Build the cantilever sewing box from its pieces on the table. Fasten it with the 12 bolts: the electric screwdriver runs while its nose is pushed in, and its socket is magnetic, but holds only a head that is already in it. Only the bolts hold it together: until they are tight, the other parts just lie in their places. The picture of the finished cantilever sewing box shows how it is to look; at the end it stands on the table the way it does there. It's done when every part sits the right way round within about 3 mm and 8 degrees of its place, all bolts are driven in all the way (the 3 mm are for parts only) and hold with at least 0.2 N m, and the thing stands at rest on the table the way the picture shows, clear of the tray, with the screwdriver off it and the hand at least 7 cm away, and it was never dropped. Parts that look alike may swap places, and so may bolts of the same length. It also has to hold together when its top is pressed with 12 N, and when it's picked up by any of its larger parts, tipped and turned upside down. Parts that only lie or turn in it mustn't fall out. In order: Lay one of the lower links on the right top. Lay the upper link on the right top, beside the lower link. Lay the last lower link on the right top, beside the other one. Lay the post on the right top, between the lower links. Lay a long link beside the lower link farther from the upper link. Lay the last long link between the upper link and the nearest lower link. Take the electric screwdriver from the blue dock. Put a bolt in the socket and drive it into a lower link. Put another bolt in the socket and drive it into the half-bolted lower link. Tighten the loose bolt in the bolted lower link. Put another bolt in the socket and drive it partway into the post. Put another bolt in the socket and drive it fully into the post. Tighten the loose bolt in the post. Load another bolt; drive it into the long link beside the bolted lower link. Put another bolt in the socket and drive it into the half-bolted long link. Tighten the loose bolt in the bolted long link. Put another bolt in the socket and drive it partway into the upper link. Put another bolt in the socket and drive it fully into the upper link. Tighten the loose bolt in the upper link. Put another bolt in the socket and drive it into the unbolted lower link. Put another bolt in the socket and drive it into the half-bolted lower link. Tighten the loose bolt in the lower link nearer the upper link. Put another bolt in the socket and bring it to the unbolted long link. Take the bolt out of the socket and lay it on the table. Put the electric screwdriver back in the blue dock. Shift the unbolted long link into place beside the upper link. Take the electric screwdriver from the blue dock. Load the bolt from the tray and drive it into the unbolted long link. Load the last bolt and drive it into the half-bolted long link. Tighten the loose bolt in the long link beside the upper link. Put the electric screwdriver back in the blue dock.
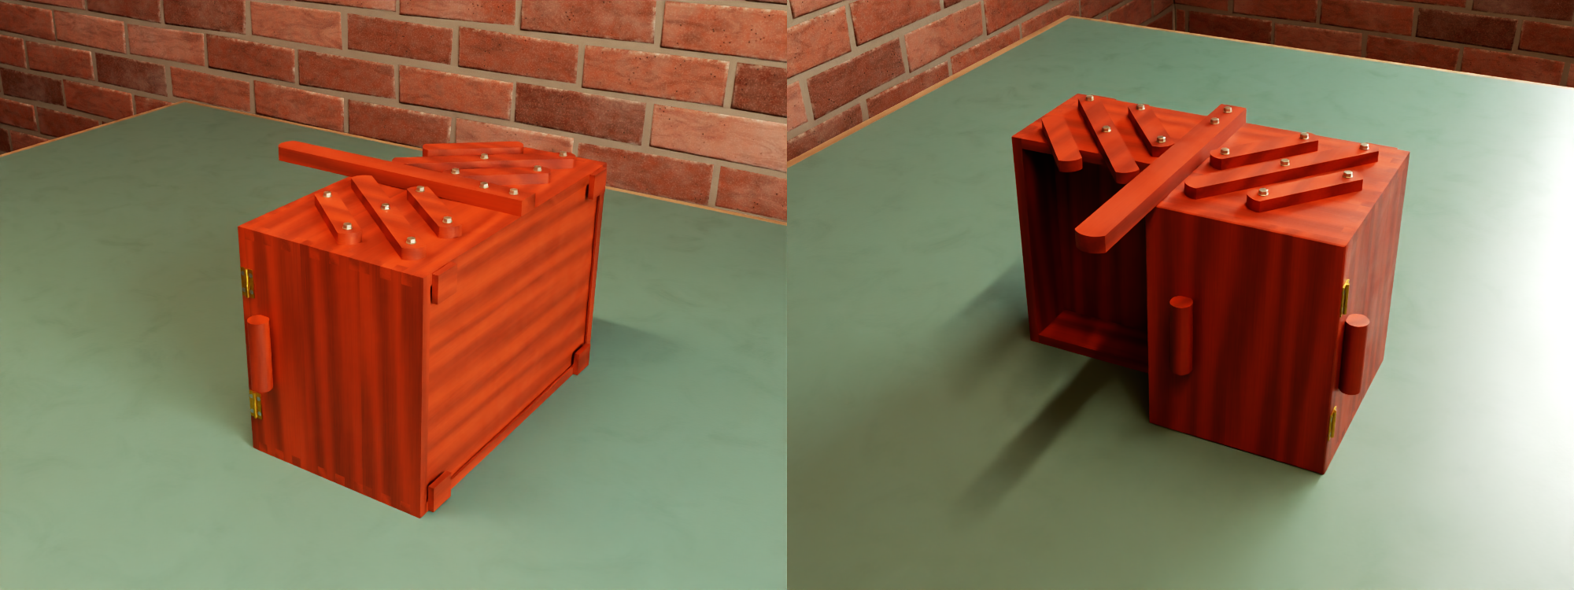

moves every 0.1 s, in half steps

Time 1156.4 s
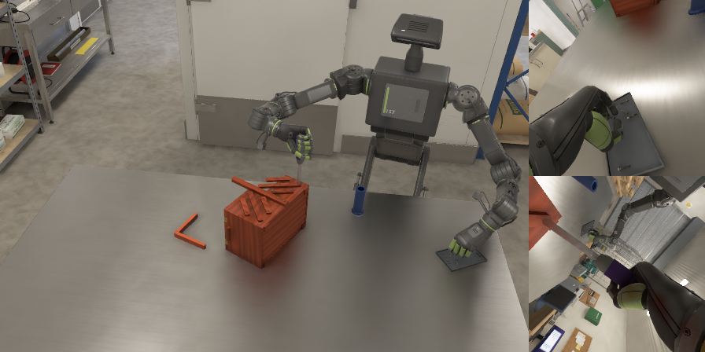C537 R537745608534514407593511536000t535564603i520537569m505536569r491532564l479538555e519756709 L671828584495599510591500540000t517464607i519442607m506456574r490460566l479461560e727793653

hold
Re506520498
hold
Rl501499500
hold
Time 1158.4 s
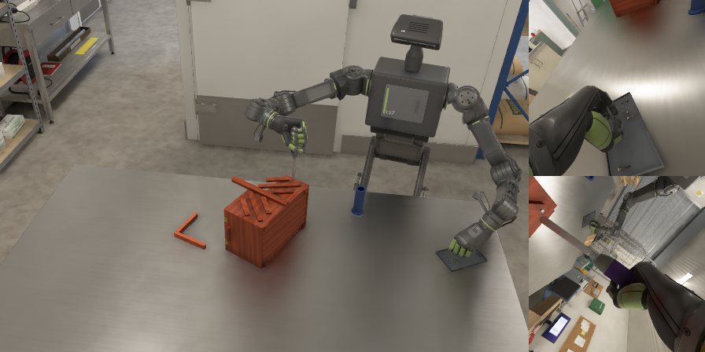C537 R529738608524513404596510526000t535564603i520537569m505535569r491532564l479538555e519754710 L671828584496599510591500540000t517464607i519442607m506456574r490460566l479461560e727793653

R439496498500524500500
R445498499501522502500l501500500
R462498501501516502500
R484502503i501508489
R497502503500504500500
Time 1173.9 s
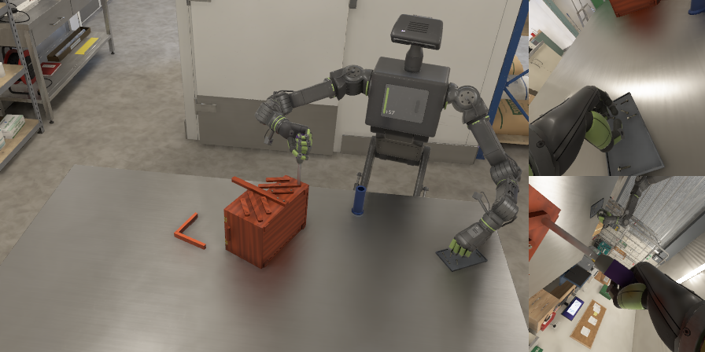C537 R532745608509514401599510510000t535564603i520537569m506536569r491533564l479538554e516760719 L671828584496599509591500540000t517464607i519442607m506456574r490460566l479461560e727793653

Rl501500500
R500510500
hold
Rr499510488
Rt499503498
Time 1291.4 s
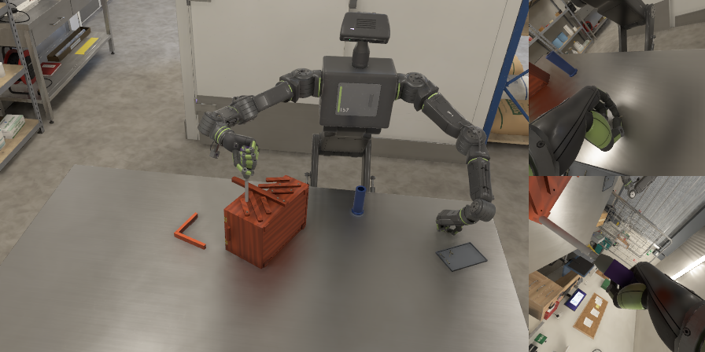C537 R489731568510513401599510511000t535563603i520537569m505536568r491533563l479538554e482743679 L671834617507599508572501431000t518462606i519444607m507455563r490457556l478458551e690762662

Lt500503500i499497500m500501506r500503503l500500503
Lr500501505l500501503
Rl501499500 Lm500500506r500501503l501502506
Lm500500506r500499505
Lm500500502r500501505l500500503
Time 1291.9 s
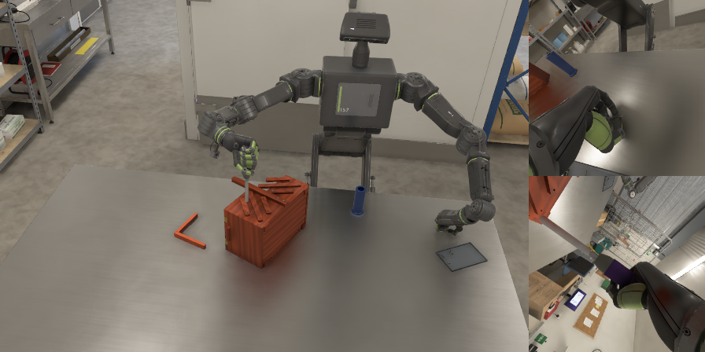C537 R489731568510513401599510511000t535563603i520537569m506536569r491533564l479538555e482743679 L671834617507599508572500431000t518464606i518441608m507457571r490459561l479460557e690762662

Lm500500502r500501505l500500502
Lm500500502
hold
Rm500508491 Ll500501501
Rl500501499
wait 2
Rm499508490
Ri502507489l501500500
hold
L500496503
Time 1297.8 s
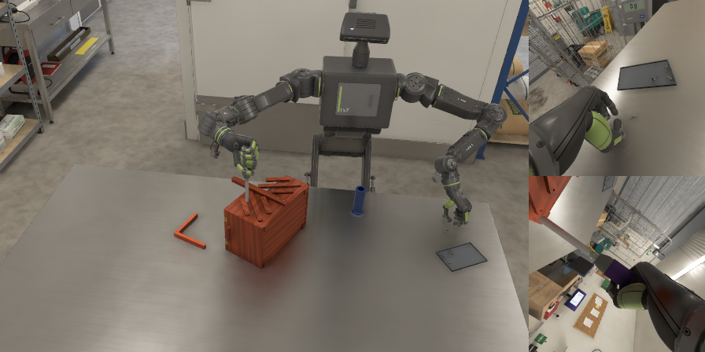C537 R489731568510513401599510511000t535563603i520537569m505536569r491533564l479537555e482743679 L675828621480596479428500569001t518465606i518441608m507457574r490460566l478461560e721760699

hold
hold
hold
Rm500508490
hold
hold
hold
Rm501508491
hold
hold
hold
Rl500499500
hold
hold
hold
Rm500508490
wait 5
Rm499508491l500501499
hold
Ri501507488
hold
L498500501
Rl501500500 L497500500
L496502498499500498500
Rm500508490 L496502495
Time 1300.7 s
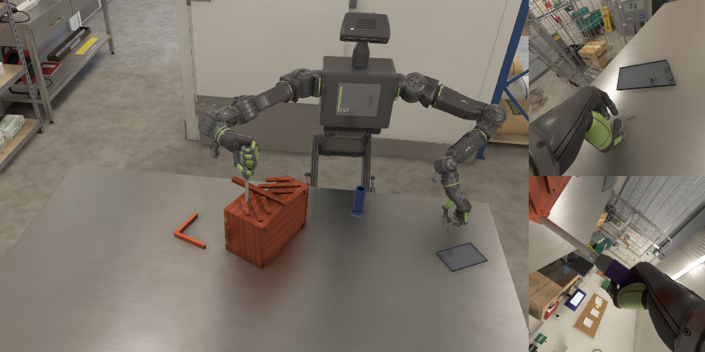C537 R489731568510513401599510511000t535563603i520537569m505536569r491533563l479538554e482743679 L675829621480596479428500569001t518465606i518441608m507457574r490460566l478461560e720760699

L495504497
Rl500499501 L495504497499500498500
Ri502507489m501508491r500510489 L495504497
Rl501500501 L495504497499502498500
L493506495
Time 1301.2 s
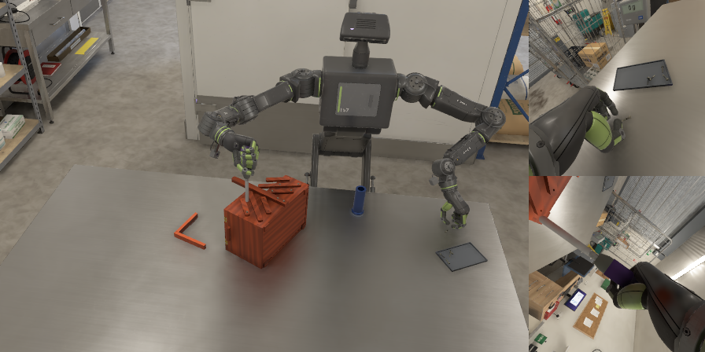C537 R489731568510513401599510511000t535563603i520537569m506536569r491533564l479537555e482743679 L673830619481596478428502570001t518465606i518441608m507457574r490460566l478461560e719762697

L493506495497500500500
L495504497496500498500
L495504497
L495506497499502498500
L496508498
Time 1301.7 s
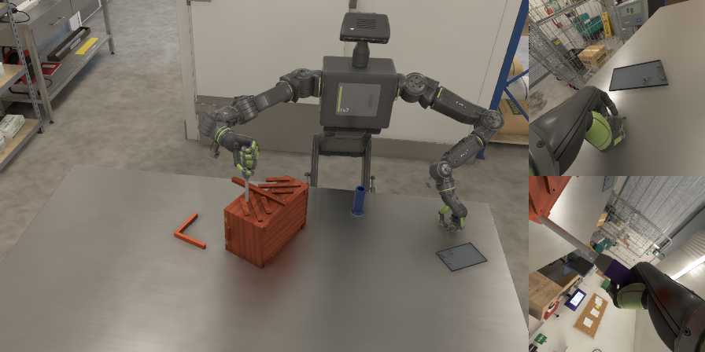C537 R489731568510513401599510511000t535563603i520537569m506536569r491533564l480538555e482743679 L672832617482596476429504570001t518465606i518441608m507457574r490460566l478461560e718765695

Ri501507489m499508490 L499508498
L500506500
Rl499500500 L500504503
L500504503
Rr499510489 L501504502
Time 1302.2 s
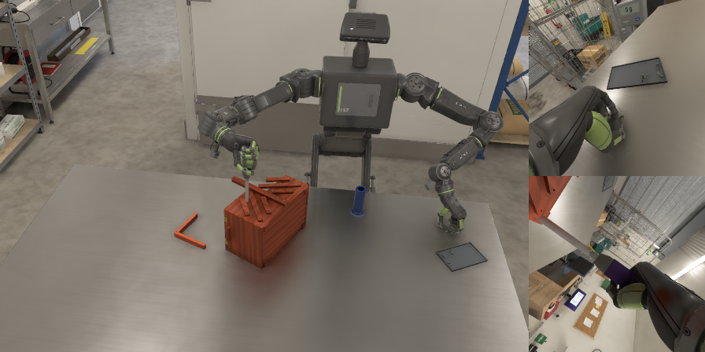C537 R489731568510513401599510511000t535563603i520537569m505536568r491533564l479538555e482743679 L671835617482596476429505571001t518465606i518441608m507457574r490460566l478461560e717766695

L501502502
L500502503t500500501
L501498502
Rm500508491
Lt499500501
Lt499500501
hold
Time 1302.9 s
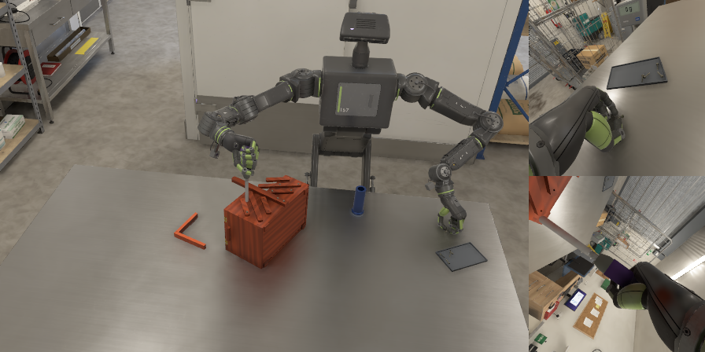C537 R489731568510513401599510511000t535563603i520537569m505536569r491533564l478538555e482743679 L671835617482596476429504571000t518464606i518441608m507457574r490460566l478461560e717766695

Ri501508489
Rl500500499
hold
Rm501508491
hold
L501502502t499501500
L501504504t500501499
Lt500498498i500503499m500500499r500500499l501500499
Rl500500501 L501504502t500494497i501506497m500500497r500500497l501499498
L501502502t501491496i502509495l501500497
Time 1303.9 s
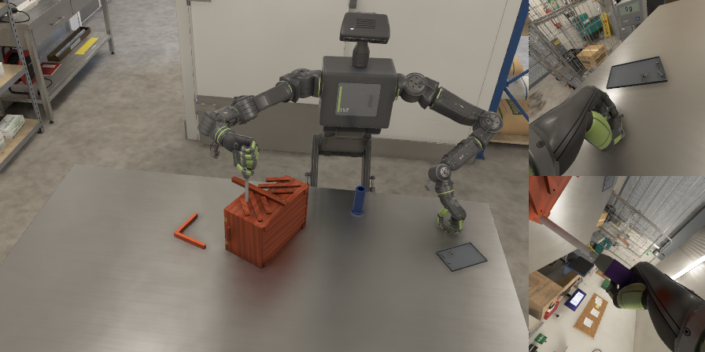C537 R489731568510513401599510511000t535563603i520537569m506536569r491533564l478538554e482743679 L671835617482596476429504570000t518461604i519445606m507457572r490460564l479461558e717766695

Rm500508490 Li501507496m500500497r500500497l501500497
Lt501495498i501504498m500500497r500500497l500500498
Lt500496499i500504499m500500497r500500497l500500498
Lt501492496i502507496m500500497r500500497l500500498
Rm499508491 Li502508496m500500497r500500497l500499498
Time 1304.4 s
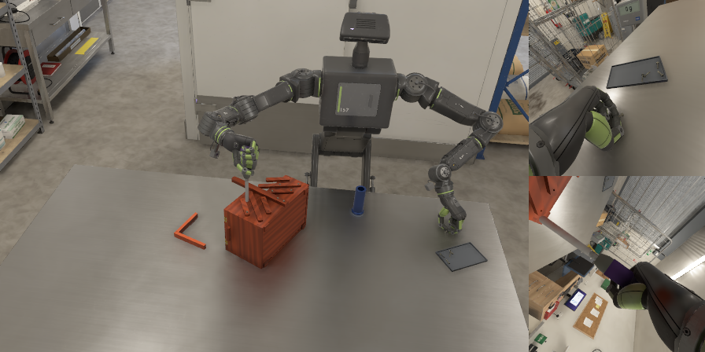C537 R489731568510513401599510511000t535563603i520537569m506536568r491533564l478538555e482743679 L671835617482596476429505570000t518459604i519446606m507457568r491460561l479461555e717766695

Lt501490495i502510495m500500497l500499498
Lm500500497r500499497l500499498
Lm500500497l500499498
Lt502489494m500499498
Lr499499499l500499499
Lm500499499
Ri501507488m500508490 Lr499499499
Rl500500499 Lr500498499
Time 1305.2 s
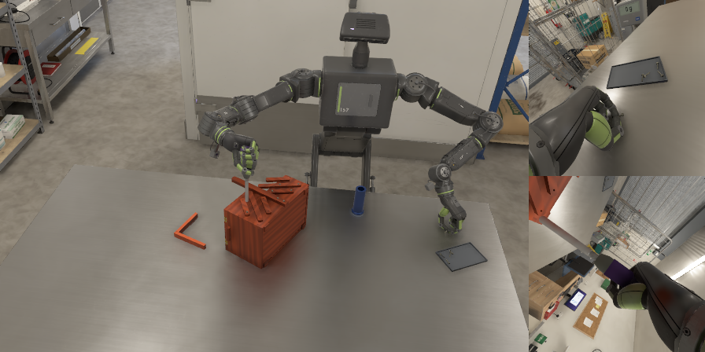C537 R489731569510513401599510511000t535563603i520537569m505536568r491533563l478538555e482743679 L671835617482596476429505570000t518459605i519447607m507455563r490458556l478458551e717766695

hold
hold
Rm501508491
hold
Rl500500501
hold
hold
hold
hold
hold
Rm500508491
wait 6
Rm499508491
hold
hold
hold
hold
Ri501508489
hold
Rm500508490
hold
R512496505 L501498502
R526496510502498499500 L501496502
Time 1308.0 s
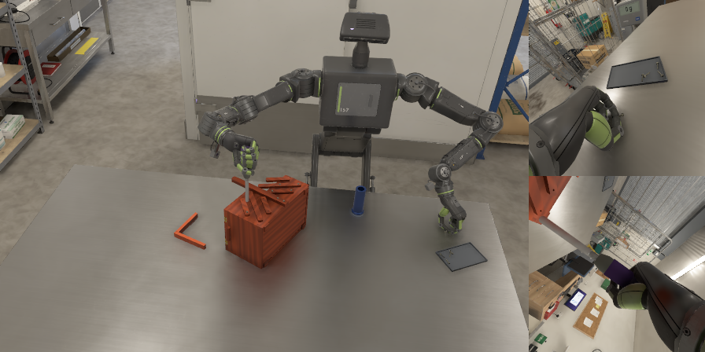C537 R489731569510513401599510511000t535563603i520537569m505536568r491533563l478538555e482743679 L671835617482596476429505571000t518459605i519447607m507455563r490457556l478458551e717766695

R547498516502496499500m501508491 L501492502
R565498519500494497500 L500484500
R580500525500492497500 L498470501
R593498527502492496500i502507489 L498452501498504501500
R598498528502490496500 L490450500496514508500
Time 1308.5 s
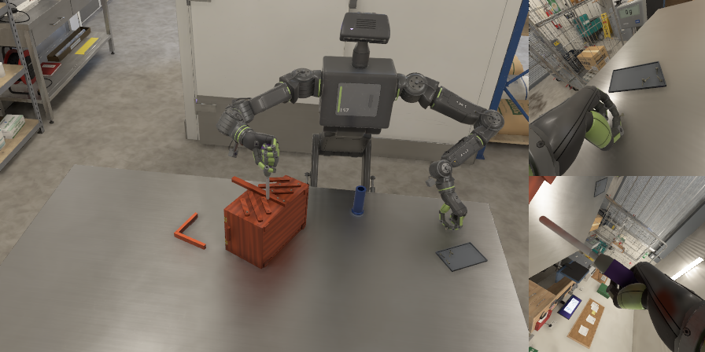C537 R508732573515513402598507517000t535563603i520537569m506536569r491533564l478538555e478749684 L671829617482595476430504571000t518459605i519447607m507455563r490457556l478458551e718764696

R599500529500490497500 L478460502496524517500
R599502529502490496500 L471472503494532521500
R599500529502490496500 L470478501495534522500
R597498529502490496500 L470482501495532522500
R597500529502490496500m500508490 L470482499494532521500
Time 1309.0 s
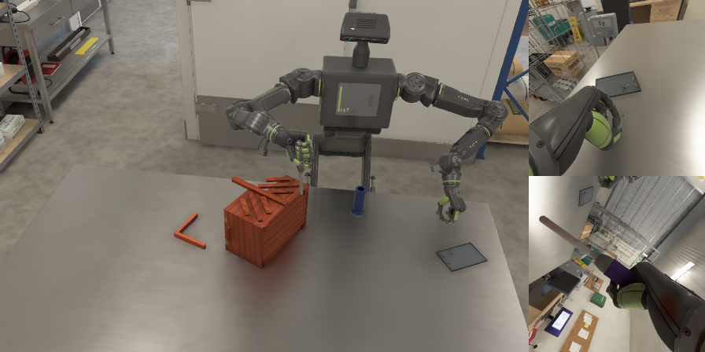C537 R535733580524513404597503525000t535563603i520537569m506536569r491533564l478538555e478752684 L663821617459589480452497587000t518459605i519447607m507455563r490457556l478458551e722758702

R598500531500490497500 L472484500494534521500
R599500529500490497500r499510488 L470484501495534522500
R597498529502492496500i501507489m499508491 L470484501495532522500
R598498528502492496500 L466482502494532524500
R587498527502492496500 L468484503494526524500
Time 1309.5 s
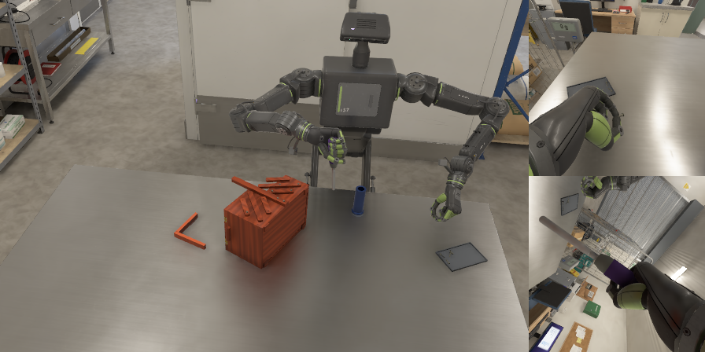C537 R563733587532513406595500533000t535563603i520537569m505536568r491532563l478538555e483751679 L653817618438578492482495598000t518459605i519447607m507455563r490457556l478458551e723755703

R573498523500492497500 L473486502495520519500
R563498520502494499500 L473488502497518518500
R563498520502494499500 L470488501495516519500
R565498522500494497500m500508491 L467488501495514522500
R568498522502492496500r499510489 L463490502498514525500
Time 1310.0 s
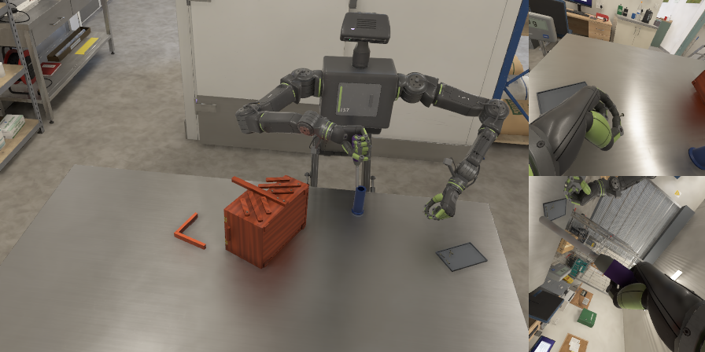C537 R582734592538512408592498538000t535563603i520537569m505536568r491532563l478538555e488749673 L645814618423564501498497600000t518459605i519447607m507455563r490457556l478458551e722757701

R579498523502492496500 L457490504499510530500e487560503
R591502526500492497500 L450490505498506535500
R595502528500492497500 L453492505501498538500
R594502529502490496500 L453492505502492540500
R583520528503486495500 L451494507503490539500
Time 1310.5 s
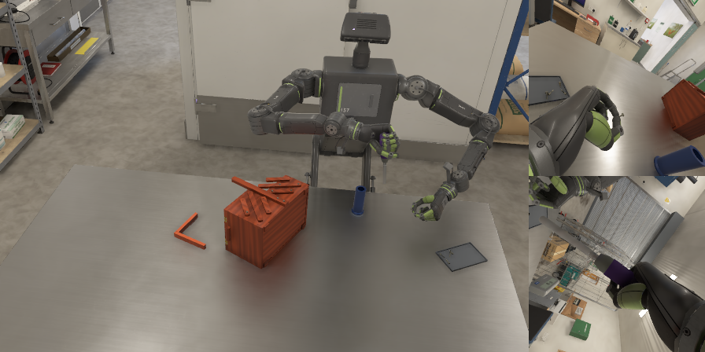C537 R607735598546511412589495545000t535563603i520537569m505536568r491532563l478538555e500745665 L633811619407536503502497600000t518459605i519447607m507455563r490457556l478458551e717774703

R569548524502482493500 L448494506504488536500e460586527
R540576514502480490500i501508489m501508491 L448494506505486535500
R516590507502478490500 L450494505507486536500e443590534
R502578506502482493500 L459488503504490530500
R502554506501488494500 L473484504502494519500
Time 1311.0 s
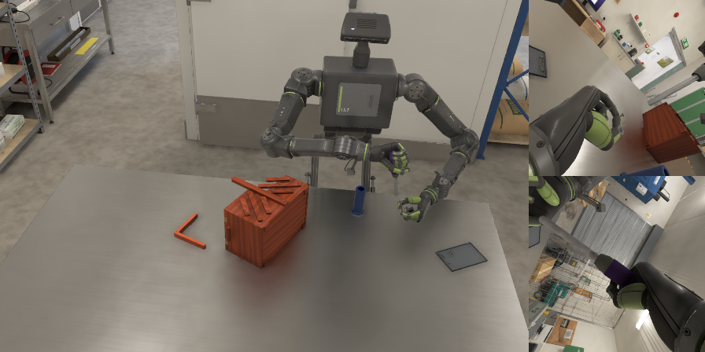C537 R618754601561509421579487560000t535563603i520537569m506536568r490532563l478538555e511771665 L620809619400505493492491599000t518459605i519447607m507455563r490457556l478458551e705796711

R501530504 L486482501500496510500
R503514503m500508491 L493486501
R500504503 L496490501
R498502501 L497492500
R496500501r500511489
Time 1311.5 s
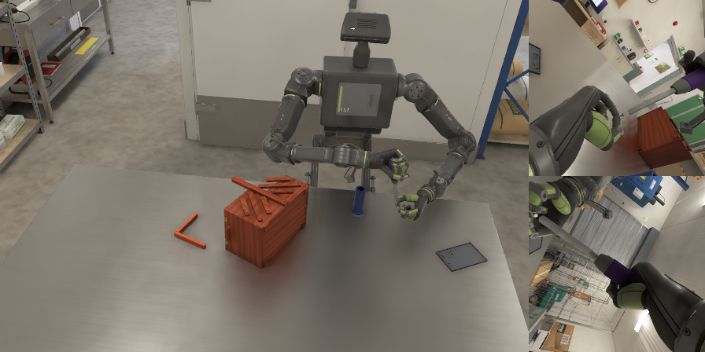C537 R619759602563508423577486562000t535563603i520537569m506536568r490532563l478538555e513776667 L618806619400501491491490599000t518459605i519447607m507455563r490457556l478458551e704797711

R497498503 L497494503
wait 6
Rm499508491
hold
hold
hold
hold
Rm500508491
Ri501507488
Rr499510489
hold
hold
hold
hold
hold
Rm501508491
hold
hold
hold
hold
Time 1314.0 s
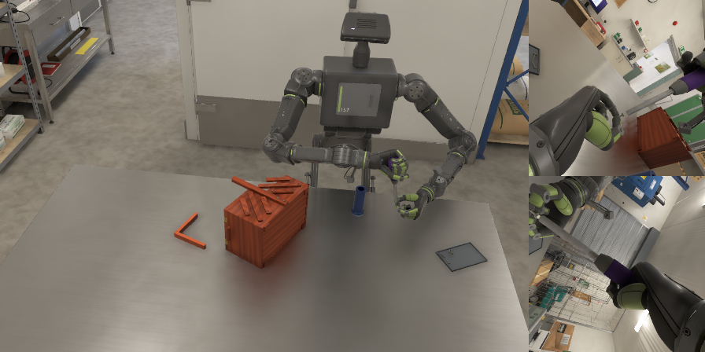C537 R619759602563508423577486562000t535563603i520537569m505536568r491533564l478538555e513776667 L618805619400501491491490599000t518459605i519447607m507455563r490457556l478458551e704797710

hold
hold
Rm500508491
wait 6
Rm499508491
Ri501508489
hold
hold
hold
hold
hold
Rm500508491
hold
hold
Rm501508491
hold
hold
L498496501498502494500
L500492503496502485500
L500488503496502485500
L500490503
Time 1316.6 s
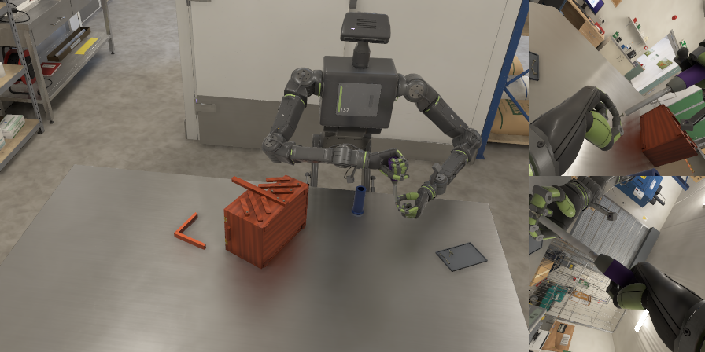C537 R619759602563508423577486562000t535563603i520537569m506536568r491533564l478538555e513776667 L618804619401508492492493599000t518459605i519447607m507455563r490457556l478458551e708792708

L498492501500500497500
hold
Rm500508492 L498494501
L498494501
L497494503
